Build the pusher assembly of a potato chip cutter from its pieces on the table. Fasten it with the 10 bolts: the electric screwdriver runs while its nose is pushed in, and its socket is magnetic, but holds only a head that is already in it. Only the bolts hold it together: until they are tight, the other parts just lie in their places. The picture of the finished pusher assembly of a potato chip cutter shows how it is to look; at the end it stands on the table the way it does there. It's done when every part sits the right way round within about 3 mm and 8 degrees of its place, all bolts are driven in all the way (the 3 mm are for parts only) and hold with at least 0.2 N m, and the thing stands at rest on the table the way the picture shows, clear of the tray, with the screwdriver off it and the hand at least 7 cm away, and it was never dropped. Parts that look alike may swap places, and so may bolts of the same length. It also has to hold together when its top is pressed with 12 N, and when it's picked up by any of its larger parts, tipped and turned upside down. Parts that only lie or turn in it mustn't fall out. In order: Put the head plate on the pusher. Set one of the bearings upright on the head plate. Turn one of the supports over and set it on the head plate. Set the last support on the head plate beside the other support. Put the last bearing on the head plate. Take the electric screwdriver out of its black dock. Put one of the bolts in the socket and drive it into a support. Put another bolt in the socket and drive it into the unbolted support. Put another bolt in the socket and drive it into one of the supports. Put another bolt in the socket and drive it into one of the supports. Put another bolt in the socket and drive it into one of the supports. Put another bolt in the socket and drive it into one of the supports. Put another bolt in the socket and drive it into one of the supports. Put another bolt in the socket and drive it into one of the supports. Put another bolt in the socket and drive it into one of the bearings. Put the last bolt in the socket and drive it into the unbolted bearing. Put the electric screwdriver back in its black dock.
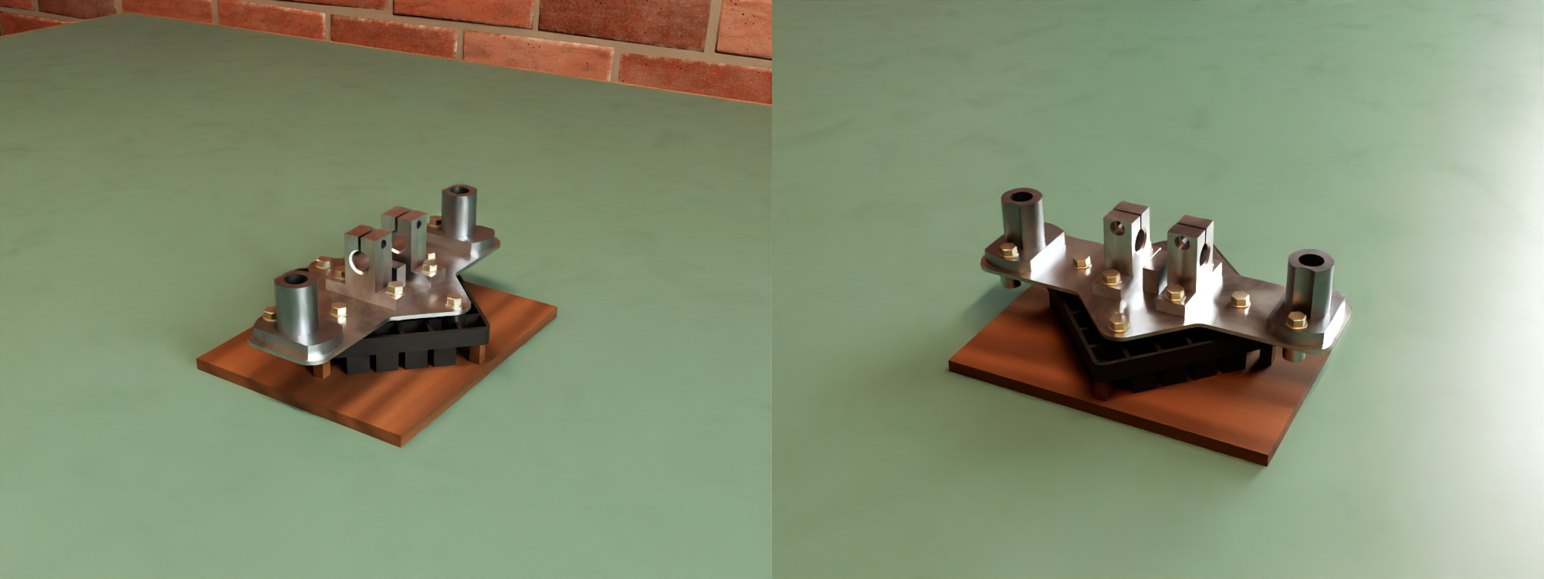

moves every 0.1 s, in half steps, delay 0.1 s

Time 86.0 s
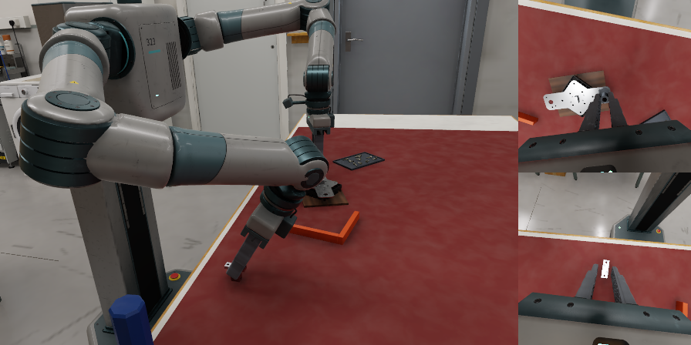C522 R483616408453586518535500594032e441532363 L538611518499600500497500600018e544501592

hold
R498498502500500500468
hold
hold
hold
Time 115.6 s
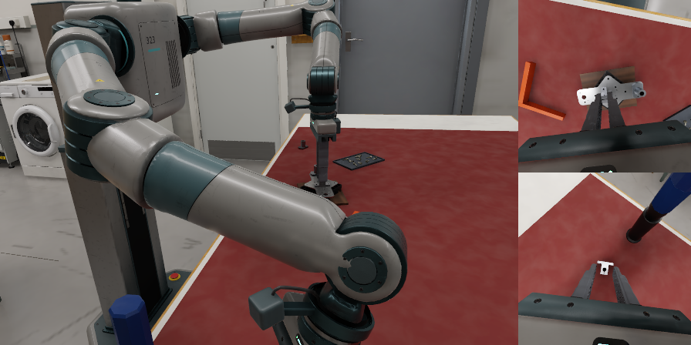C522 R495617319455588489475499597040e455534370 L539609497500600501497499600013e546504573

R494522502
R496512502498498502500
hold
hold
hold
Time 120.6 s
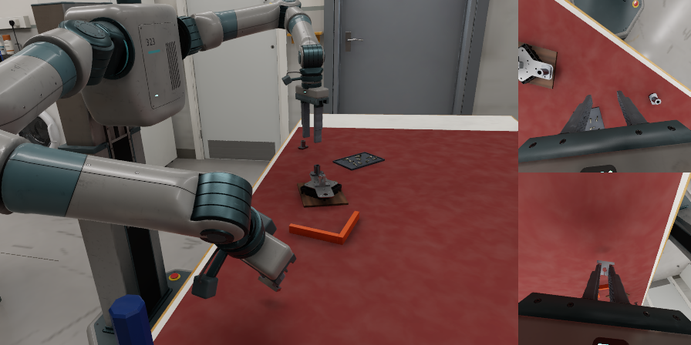C522 R501607395526576560422480559018e402530357 L540600567500600499454500589059e522501644

R499516606527490451500 L501500622502478500500
R503528598525492455500 L501504620500478500500e408540593
R504536582521494461500 L501510620500478500500
R504538560515496472500 L501518618502478500500
R501532536508498482500 L501522610502480500500
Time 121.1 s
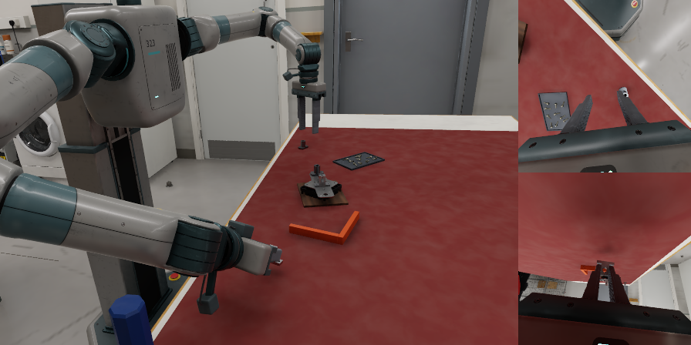C522 R501613415543552574414497551018e398537358 L541602594500600499440500580059e501509665

R498524518 L501526596502482500500
L500524574502486500500e453512529
R498506500 L499516548
R498502498500500500500 L499508526502496500500
hold
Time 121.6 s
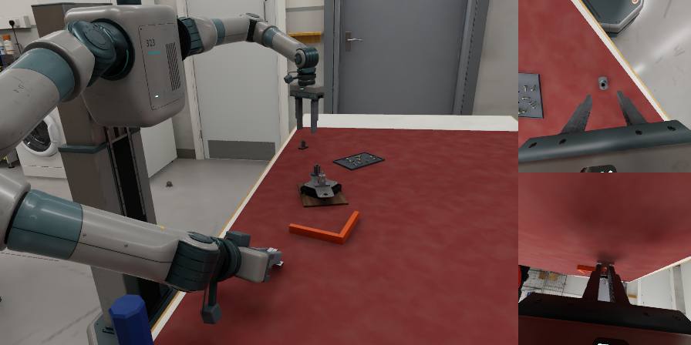C522 R501616417544550574414500551018e398540359 L541607609499600500432500574059e490513672

R498498500
L500498500500500498500
hold
hold
L498498500
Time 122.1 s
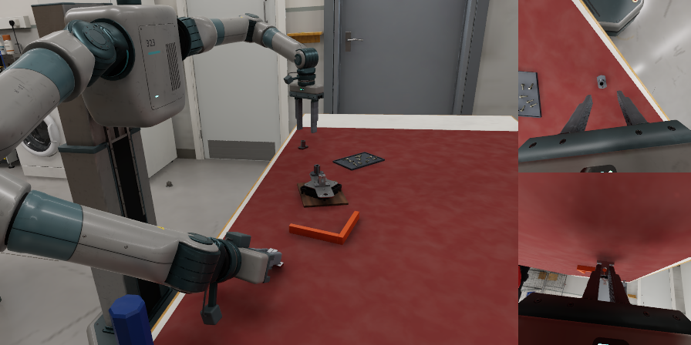C522 R501616417544550575414500551018e398540359 L541607610500600500432500573059e490513672

hold
R498500500
R498502500
hold
R498502502
R498502502
R498504502
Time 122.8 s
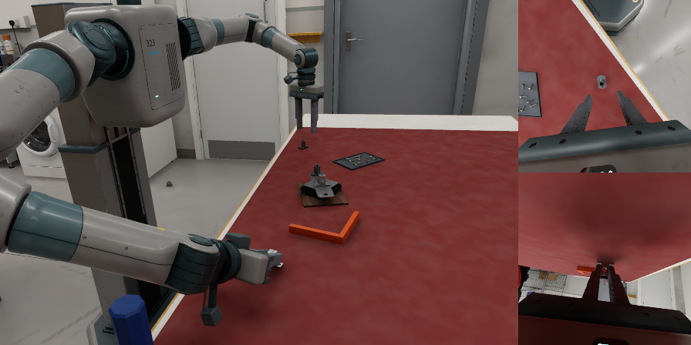C522 R501617417544550575414500551018e398540359 L541607610500600500432500573059e490513672

hold
R500502500
hold
R498502500
hold
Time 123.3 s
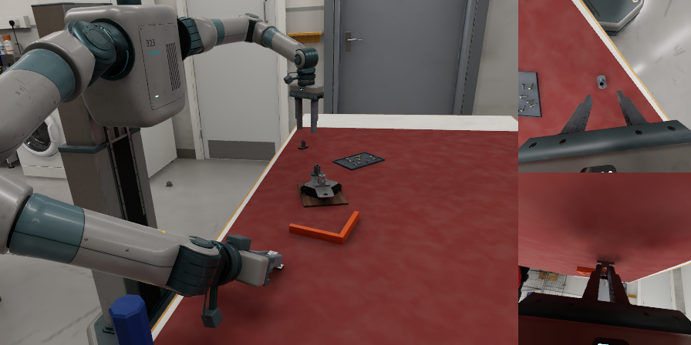C522 R502618417544550575414500551018e399541359 L541607610500600500432500573059e490513672

R498502500
R498498500
hold
hold
hold
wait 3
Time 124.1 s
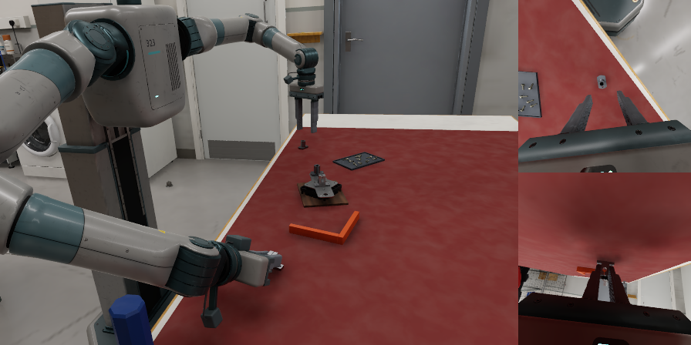C522 R501618417544550574414500551018e399541359 L541607610500600500432500573059e490513672

hold
R498498502500500500516
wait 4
R498496498
R498490498
R496476494
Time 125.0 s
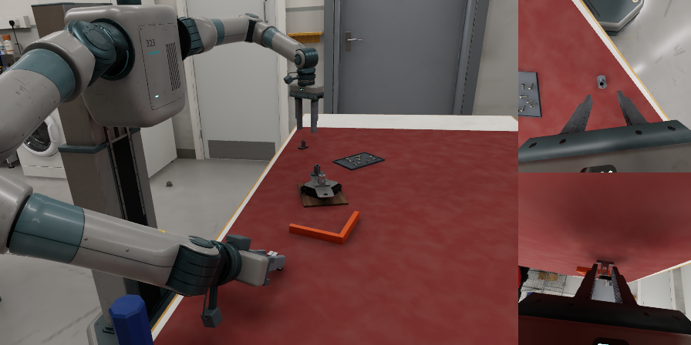C522 R501617417544550575414500551034e398540359 L541607610500600500432500573059e490513672

R494464492500500502500
R494454490500504510500
R496450492501506520500
R498452496499510536500
R500458500499514548526
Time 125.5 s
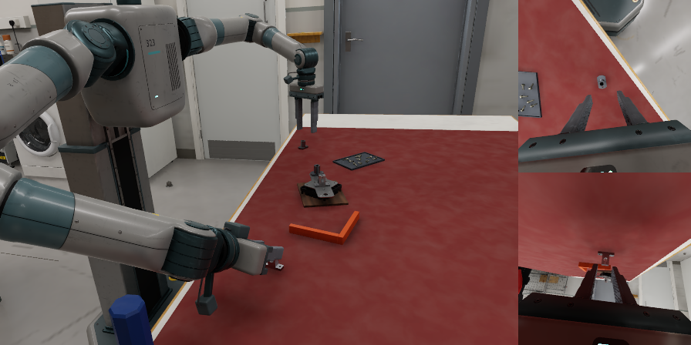C522 R501609415542553573416493553034e397534358 L541607610500600500432500573059e490513672

R502462502498520556500
R504466504496522560500
R504468502494526562500
R504472502492526562500
R502480502490528562500
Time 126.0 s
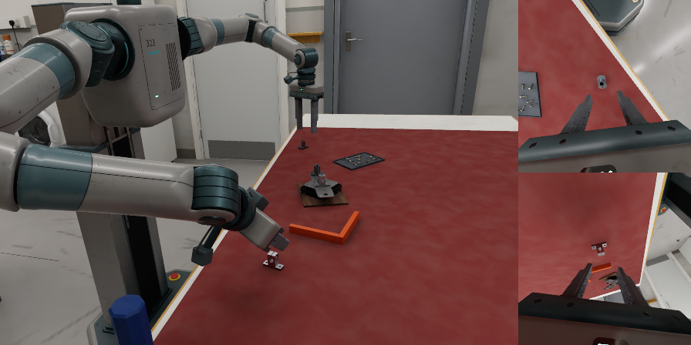C522 R501601416525571566436461566060e405531357 L541607610500600500432500573059e490513672

R502488502488530560500
R502496502486532558500
R502502502484532558500
R500504502480534557500
R502504500478534557500e584496512
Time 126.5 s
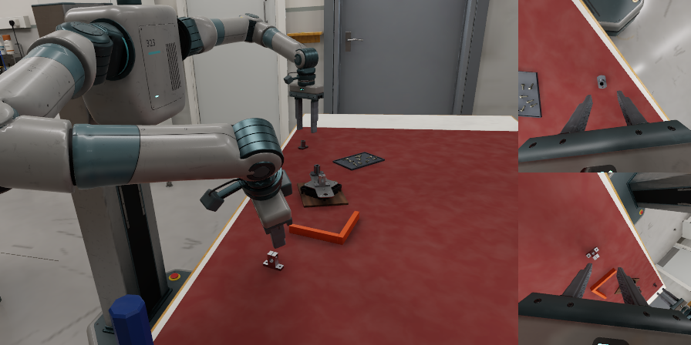C522 R502600416503584555477447582060e420532358 L541607610500600500432500573059e490513672

R502508500475534555500
R502514500475534553500
R502524500471536551500
R502530500469536549500
R502532500467536547500
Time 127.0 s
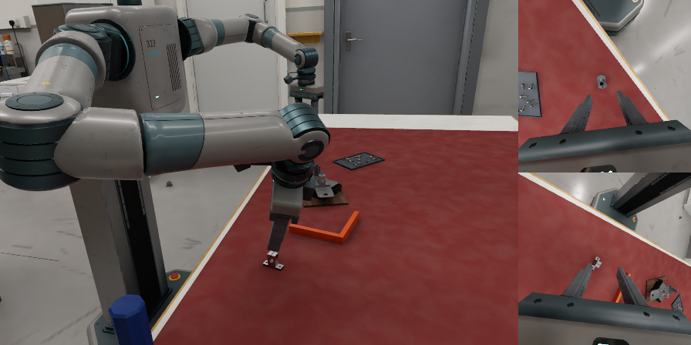C522 R503603416479589540521464591060e439532362 L541607610500600500432500573059e490513672

R502532500467534545500
R500526500469530539500
R500522500473524531500
R500514500483516520500
R500508502490508510500
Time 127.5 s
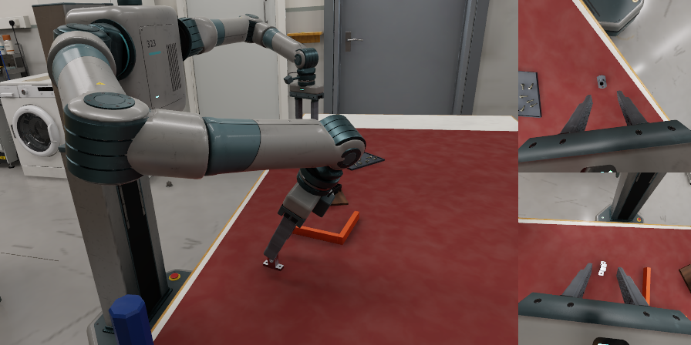C522 R504610416459587527549496587060e454534369 L541607610500600500432500573059e490513672

R498502500
R498498500498500500500
hold
R498498500
R498500500500500500500
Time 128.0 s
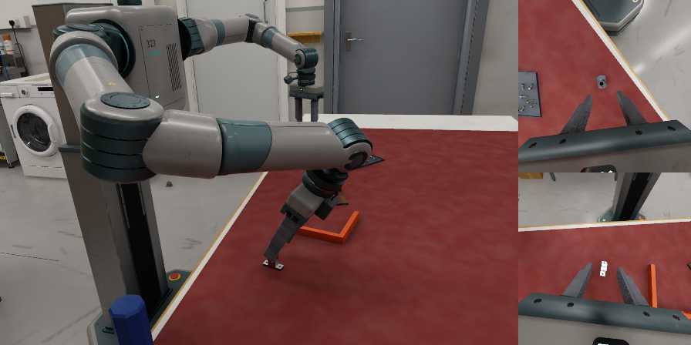C522 R504610416457587525551500586060e455534369 L541607610500600500432500573059e490513673

hold
hold
R498498500
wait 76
R498498500500500500474
R498498500498500498500
R496500500496500494500
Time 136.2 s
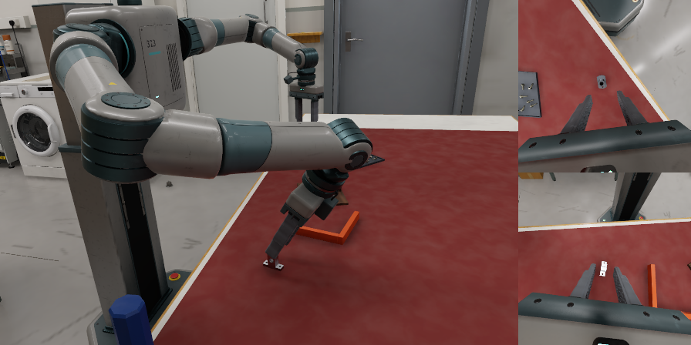C522 R504610416457587525551500586034e455534369 L541607610500600500432500573059e490513672

R494502500492500484500
R492504500485502472500
R492504500477502461500
R490506502471502451500
R490510504471502451500
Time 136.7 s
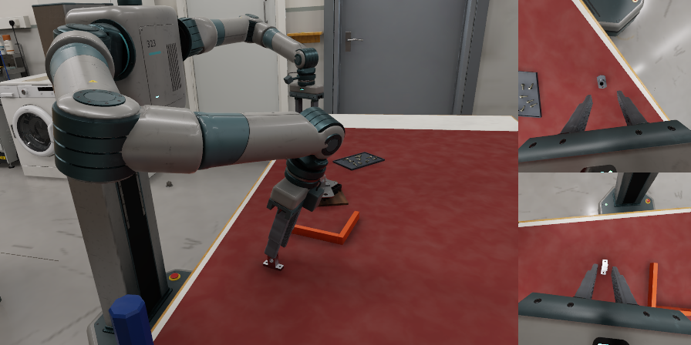C522 R503612416478597512551501586034e445532364 L541607610500600500432500573059e490513673

R490516504477500459500
R494520502485500472500e474502491
R496524502492500484500
R498520500
R498514500
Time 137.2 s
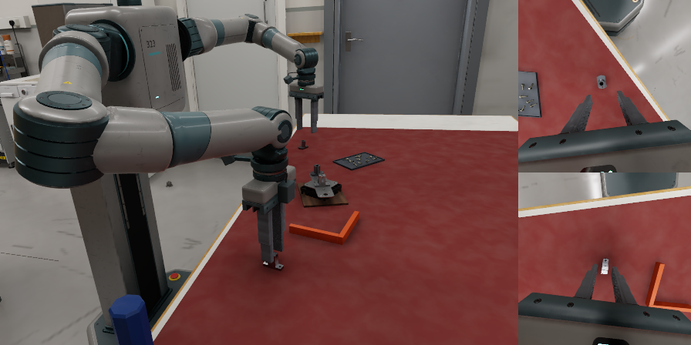C522 R502617417499600500552500585034e439532362 L541607610500600500432500573059e490513672

hold
R498502500500500498466
hold
hold
hold
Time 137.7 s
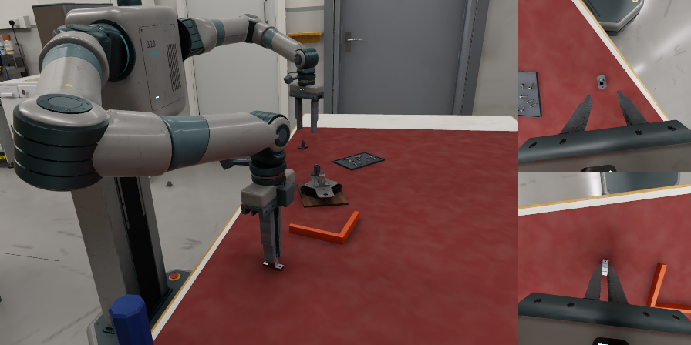C522 R502617417500600500552500585014e439533362 L541607610500600500432500573059e490513672

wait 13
R498496500
R498488500
R500474502
R502458510500498500500
R509440524500496502500
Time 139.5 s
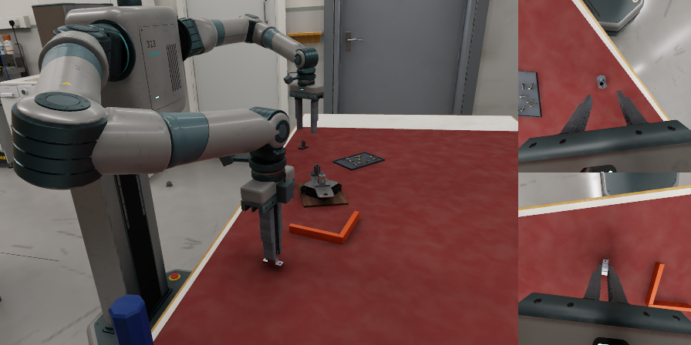C522 R502613418500600500552500586014e439531362 L541607610500600500432500573059e490513672

R517430544500492502500
R528424561500488500500
R532428577500484500500e581474530
R536440589500484500500 Le506494498
R539456597500482500500
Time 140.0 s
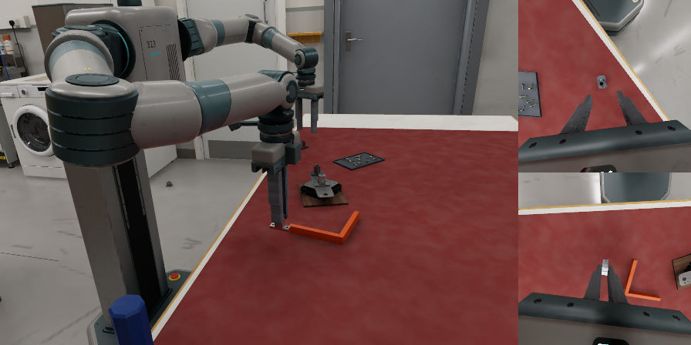C522 R508598432500600500543500590014e453526367 L541607610500600500432500573059e490514673

R543474603500480500500
R543488609502480500500
R545496611502480500500
R547498611502480500500
R547500611500478500500
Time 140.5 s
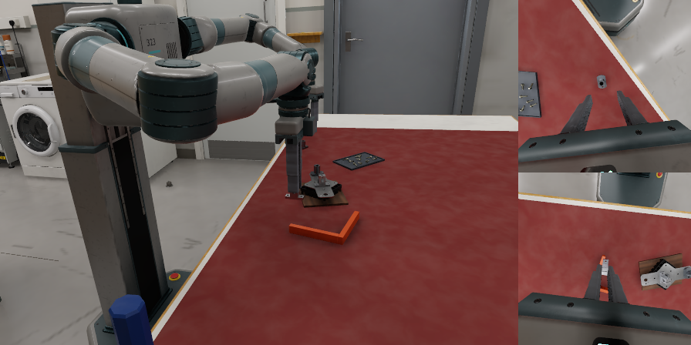C522 R518595456499600500529500596014e476526383 L541607610500600500432500573059e490513672

R547500613500478498500
R547498613502478498500
R545498613502478498500
R545500611502480498500e571500600
R543506609500480498500
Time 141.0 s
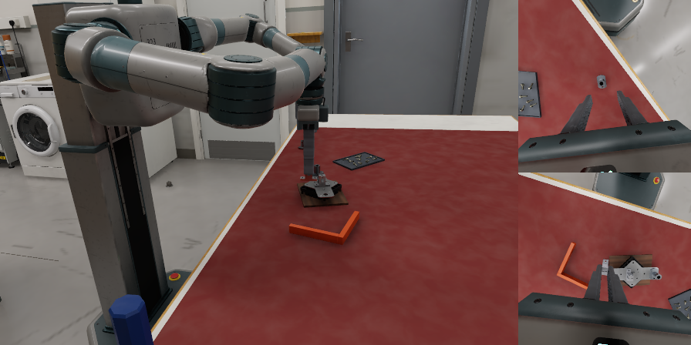C522 R529595482499600500512500599014e495527404 L541607610500600500432500573059e490513672

R543514605502480498500
R539524597502482498500
R530534577502484498500
R522542557500488498500
R513544532
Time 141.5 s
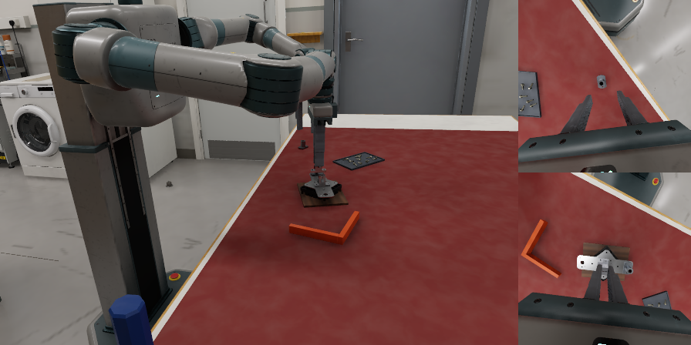C522 R538601502499600500499500600014e505531424 L541607610500600500432500573059e490513672

R504540514
R500526504
R498512500
hold
R496500498
